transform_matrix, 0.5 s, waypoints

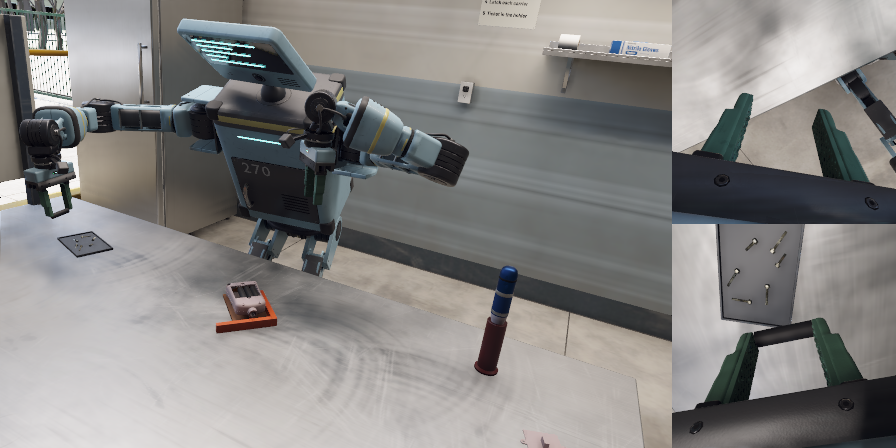R 455 -469 105, -9 6 -99, 99 -11 -10, 48. L 383 236 257, 1 -1 -100, -76 -66 0, 53. Base. Camera 1428 613 603, -90 -27 -35, -32 94 10
right matrix: 0.111 0.990 -0.089 0.455 0.992 -0.106 0.063 -0.469 0.053 -0.095 -0.994 0.105; gripper: 0.048
left matrix: 0.655 -0.755 0.011 0.383 -0.755 -0.656 -0.006 0.236 0.012 -0.005 -1.000 0.257; gripper: 0.053
base: 0.000 0.000 0.000

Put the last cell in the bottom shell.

right matrix: 0.663 0.740 -0.116 0.480 0.749 -0.654 0.106 -0.304 0.003 -0.157 -0.988 0.118; gripper: 0.038
left matrix: 0.657 -0.754 0.006 0.378 -0.754 -0.657 -0.003 0.240 0.006 -0.002 -1.000 0.261
